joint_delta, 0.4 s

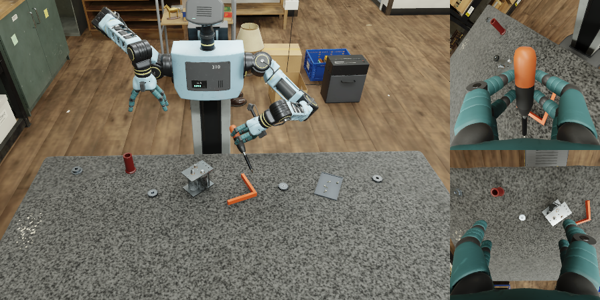R joints -9 143 32 109 -37 84 127, 389 -223 381, 0 0 -100, 0 100 0, 112, tips 19 -66 131, 19 66 131, -19 66 131, -19 -66 131. L joints 42 46 -28 109 105 -96 0, 410 123 235, -19 -68 -70, -66 62 -42, 24, tips 19 20 130, 19 -20 130, -19 -20 130, -19 20 130. Torso joints 660. Base. Camera 1596 50 1146, -77 1 -63, 2 100 0

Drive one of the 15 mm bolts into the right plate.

R501499500501500500500500 L525408490431547561649485t500479492i501534483m501536479r500463477
